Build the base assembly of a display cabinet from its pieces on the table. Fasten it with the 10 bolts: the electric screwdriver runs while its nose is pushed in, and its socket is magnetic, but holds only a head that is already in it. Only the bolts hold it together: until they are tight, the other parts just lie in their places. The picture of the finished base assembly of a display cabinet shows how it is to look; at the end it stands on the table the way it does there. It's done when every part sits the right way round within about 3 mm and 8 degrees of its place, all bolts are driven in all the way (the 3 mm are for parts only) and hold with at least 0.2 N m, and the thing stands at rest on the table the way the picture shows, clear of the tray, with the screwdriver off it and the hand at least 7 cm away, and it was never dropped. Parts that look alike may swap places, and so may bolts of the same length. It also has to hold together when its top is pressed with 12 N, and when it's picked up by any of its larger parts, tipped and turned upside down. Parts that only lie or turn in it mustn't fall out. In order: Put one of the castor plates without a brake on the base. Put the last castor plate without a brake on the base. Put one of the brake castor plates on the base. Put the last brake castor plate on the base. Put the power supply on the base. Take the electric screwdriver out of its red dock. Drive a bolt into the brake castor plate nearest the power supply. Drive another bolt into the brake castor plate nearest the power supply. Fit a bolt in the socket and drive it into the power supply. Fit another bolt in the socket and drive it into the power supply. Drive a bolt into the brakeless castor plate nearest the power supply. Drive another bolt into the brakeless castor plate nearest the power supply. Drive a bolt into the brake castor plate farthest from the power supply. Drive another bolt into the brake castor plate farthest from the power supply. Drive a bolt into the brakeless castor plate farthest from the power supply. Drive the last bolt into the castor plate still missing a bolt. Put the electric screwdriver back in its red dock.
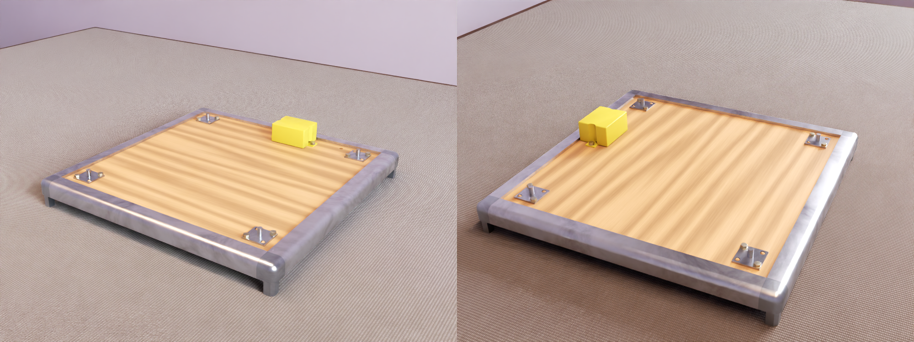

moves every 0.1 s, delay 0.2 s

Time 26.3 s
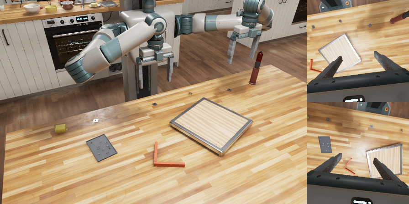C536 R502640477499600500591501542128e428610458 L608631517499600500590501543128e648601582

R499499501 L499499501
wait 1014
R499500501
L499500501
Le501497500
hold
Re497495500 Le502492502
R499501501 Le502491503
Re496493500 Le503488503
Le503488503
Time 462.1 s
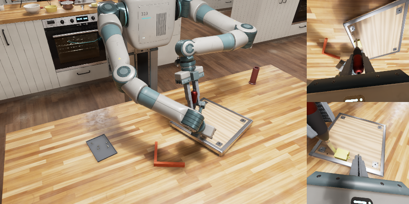C536 R562696454537577553582500443002e470628469 L547664466519594470582501558032e607602527

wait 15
L501500501
L500496501
L499490501
L499480502
L499468503
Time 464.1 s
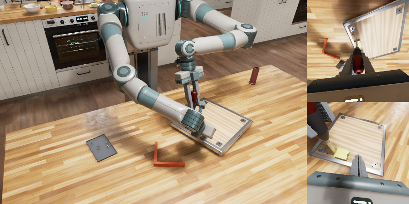C536 R562696454537577553582500443002e470628469 L547664466519594470582501558032e607602527

L502460505499498501500
L509456507497494504500
R499494501 L525462512495487511500
R498487501 L541472517492480517500
R495475501499500501500 L553483522491475522500
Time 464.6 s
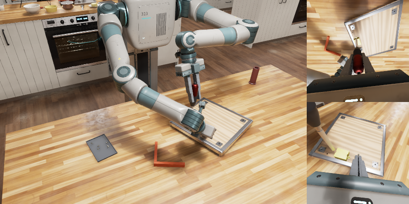C536 R562696454537577553582500443002e470628469 L548654467519593470581502559032e608596527

R491468503499502502500 L556489524490473524500
R487471509496507504500 L550491523492475522500
R483479516494513507500 L542492520494479519500
R481487522492518509500 L536492517496482516500
R482491526492520509500 L531495514497484514500
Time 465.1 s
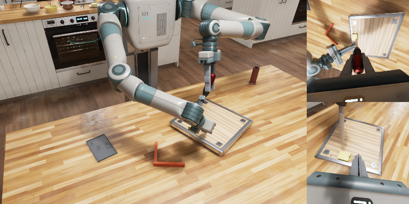C536 R560688454536578550581501441002e463624466 L566646474504593463555529578032e629599547

R485491527492520508500e465483490 L526498512498487512500
R492491525493517506500 L518503508498490510500
R498492521495512504500 L509508504499494506500
R503492516498508502500 L502508501
R507493512499504501500
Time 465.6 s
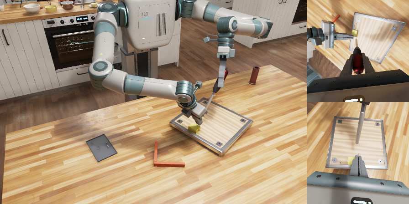C536 R554684463537587531563501423002e446618461 L578645479495591459531541586032e640604563

R508493508
hold
L499499501
hold
R499499502500500500500
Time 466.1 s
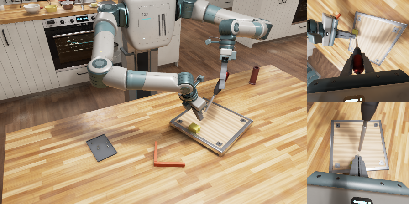C536 R556682467537589527558500418002e447616461 L578648479494591458528542586032e641606565

hold
R499499501
hold
hold
hold
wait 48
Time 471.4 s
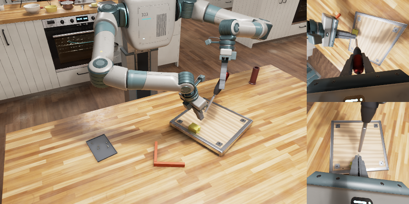C536 R556682468537589527558501418002e447616461 L578648479494591458528542586032e641606565

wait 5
R500498502501500498500
R502497503503500495500
R503496503506500492500
R504496503507500489500
R504496503508500489500
R503495503508500489500
R503495503506500491500
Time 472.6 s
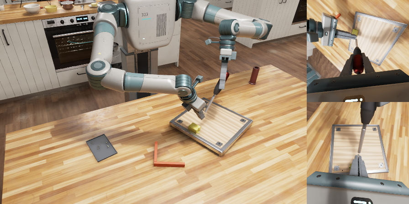C536 R558681468544584532558501418002e445618461 L578648479494591458528542586032e641606565

R502495503
hold
R500497502
hold
R500498501
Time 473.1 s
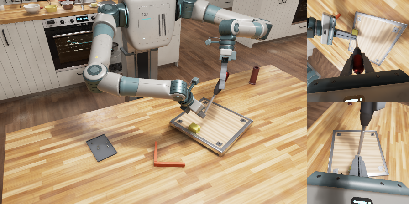C536 R559680469551577537558500419002e441623463 L578648479494591458528542586032e641606565

R500498502
R501498502
hold
R501498502
R501498502499500502500
R500498502497500505500
R500498501495500508500 L499498501498503499500
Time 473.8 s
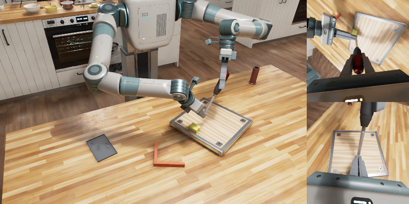C536 R559679469551577537558500418002e441623463 L578648479494591458528542586032e641606565

R499497501493500509500 L498498500495509498500
R499496500493500510500 L498498499491517495500
R498496500493500510500 L497497498487526493500
R498496500494500508500 L496497497485532491500
R499496501 L496496497483536489500
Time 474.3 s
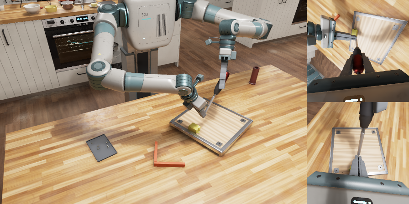C536 R559679469544584531558501418002e446618461 L579648479493589456535544583032e642607566

L495496497482538488500
L494497498482539488500
L494497498482539488500
L494497499482539488500
L494497500482539488500
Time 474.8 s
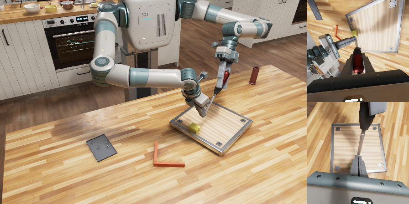C536 R559679469537589527558501418002e449614461 L578647478481580443573550546032e646609577

L494497501482539488500
L494497501483537488500
L494496501484535489500
L495497501487527491500
hold
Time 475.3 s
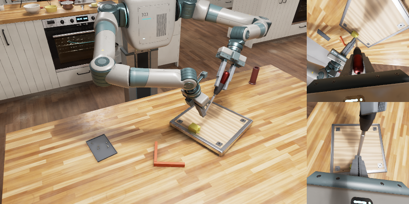C536 R559678469537589527558501418001e449614461 L576646477463570439591541491032e649610587

L497498501496508497500
R499498501 L498498501
hold
hold
hold
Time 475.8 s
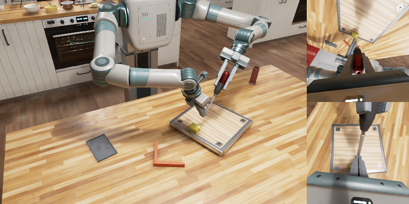C536 R559678469537589527558501418002e449614461 L575645477454567441589531465032e650610589

hold
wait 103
R499499501500500500514
R499499501500500500507
hold
hold
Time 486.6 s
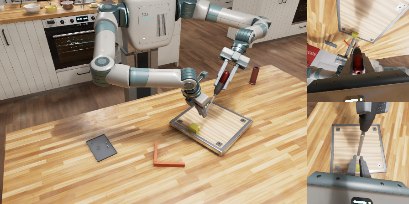C536 R559678469537589527558501418015e449614461 L575645477454567442588531465032e650610589

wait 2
R498500500
R494504498
R487508494
R475509490
R462507486499500500500 L498498500
R448505483497498501500 L492501494504496497500
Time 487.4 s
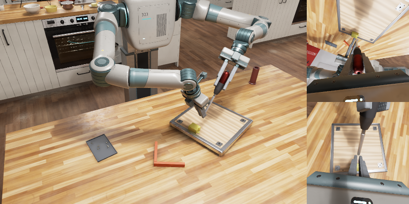C536 R558679469537589527558501418007e448615461 L575645477454567442588531465032e650610589

R438505481495496503500 L484504486509492494500
R431506481493494505500 L474507474515485489500e475484428
R428508480491492506500 L467510464520479485500
R428509481490491507500 L463510458522475482500
R427510481490490507500e455488505 L463508456521472480500
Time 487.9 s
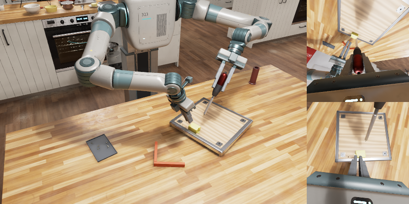C536 R540682462534591524560498420007e432614461 L572647474461573444592529473032e647609579

R427510483490490508500 L467507461518474481500
R426509483490490508500 L474508469514478484500
R425509484490490508500 L482512480509485488500
R425508483490490508500 L490516489505491493500
R426509483491490509500 L495519497
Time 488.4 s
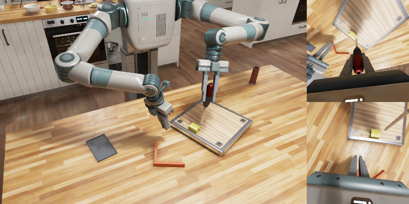C536 R512686454524596515570494429007e413610463 L559652458496592460599508510032e624598541

R427510484491490510500 L498518500
R428510483491490510500e462490515 L499514502
R427509483491489510500 L500509502
R426508483492489510500 L500504502
R426508484492490510500 L500502502
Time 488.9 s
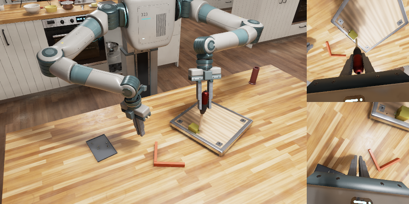C536 R483690447512599505580494440007e395607469 L556659455505593465598502518032e616600534

R432510485493491509500
R439511487493491508500 L500501502
R454513490495493507500 L500501502
R469513494 L500501502
R483514497498498503500
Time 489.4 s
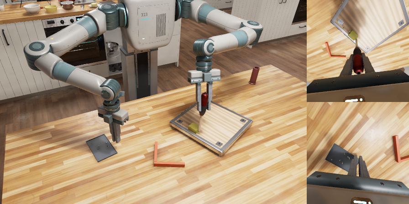C536 R456694441500600495588498452007e380604476 L556660455505593465598502518032e616601534

R492515499 L500499502
R497512501
hold
R500502501
L500498502
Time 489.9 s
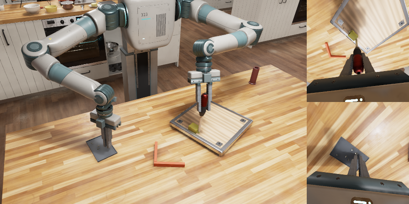C536 R447700439496600492589500455007e377605479 L556661455505593465598502518032e616601534

R500499501
hold
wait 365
R500499502500504500500 L500499502
R498498502500511500500 L501499503
R497498504500521500500e503499498 L501500504
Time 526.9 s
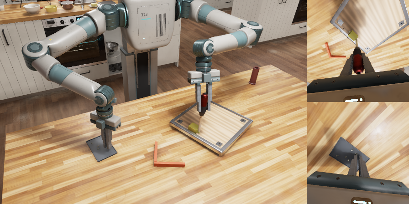C536 R447701439496600492589500455007e377606479 L556661455505593465598501518032e616601534

R495498505500532500500 L500501504
R493498506500540500500 L500502503
R492499506500546500500 L500503502
R492499506500547500500
R493499506500546500500 L500501501
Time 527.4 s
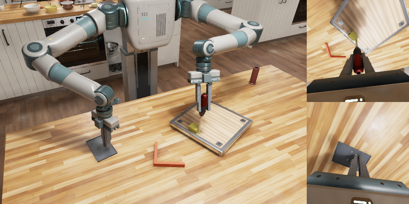C536 R446701440494600494573500432007e377606479 L556662456505593465598501518032e617602534

R494498506500541501500
R495498505500533501500 L500499502
R497499504500523501500
hold
hold
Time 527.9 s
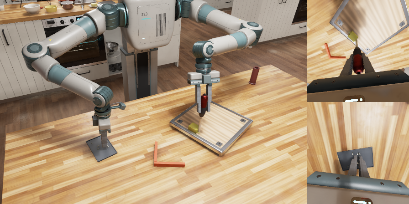C536 R443701441491600498523501403007e377607479 L556663455505593465598501518032e616602534

hold
hold
hold
hold
hold
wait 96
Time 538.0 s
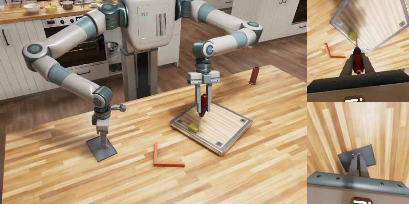C536 R442701442490600500512501401007e377607479 L556663456505593465598501518032e617602534

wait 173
R500498501500498500500
R501498500500490499500e502497498 L500500501
R502498498500480499500 L500502501
R503499497500467499500 L500504501
R504499496500457499500 L500504501
R505499494500450499500 L500505501
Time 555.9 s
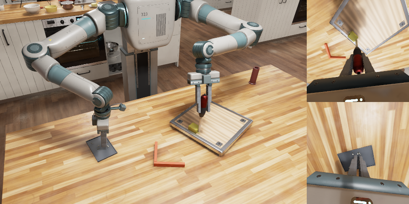C536 R443701441491600499520501402007e377607479 L556663455505593465598501518032e616602534

R506499493500447499500
R506499493499447500500 L500504501
R505499494499450500500e501495499
R504498496499458500500 L501504501
R503498497499468500500
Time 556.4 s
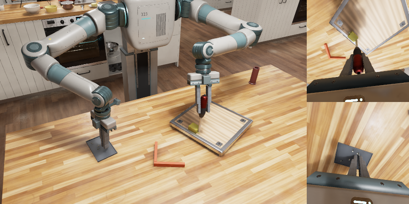C536 R444701439495600495574500433007e376606480 L556664455506593465598501518032e616603534

R502499499499480500500
hold
hold
hold
hold
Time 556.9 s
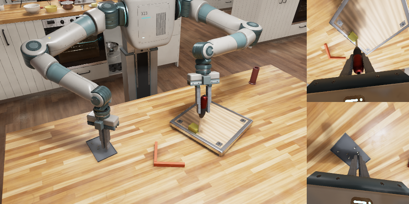C536 R445701438497600492595500469007e376605480 L556664455505593465598501518032e616602534

L501503502
hold
hold
hold
L500504501
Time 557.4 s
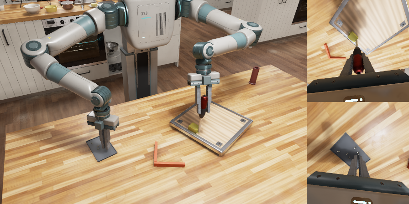C536 R446701438498600492595500470007e376605480 L556664455505593465598502518032e616603535

hold
hold
hold
hold
L501503502
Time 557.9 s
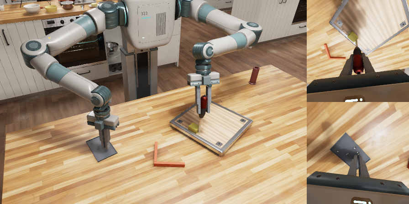C536 R445701438498600492595500470007e376605480 L556665455505593465598501518032e616603534

hold
L500503502
hold
hold
hold
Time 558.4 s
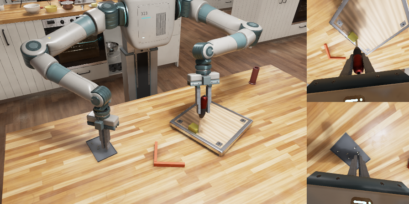C536 R445701438498600492595500470007e376605480 L556665456505593465598501518032e616603535

hold
L500504502
hold
L501503501
L501500501
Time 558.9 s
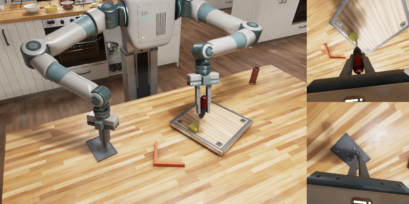C536 R445701438498600492595500470007e376605480 L556665456506593464598501519032e616603534

L501497501
hold
hold
hold
hold
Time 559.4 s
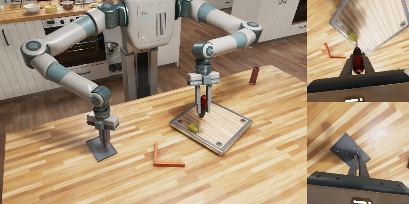C536 R445701438498600492595500470007e376605480 L556664455505593465598501518032e616602534

hold
hold
hold
hold
hold
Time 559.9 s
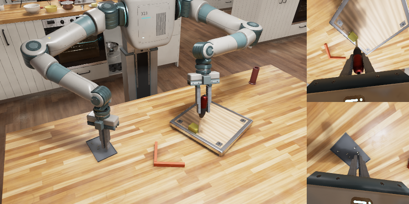C536 R445701438498600492595500470007e376604480 L556664455505593465598501518032e616602535

hold
hold
hold
hold
hold
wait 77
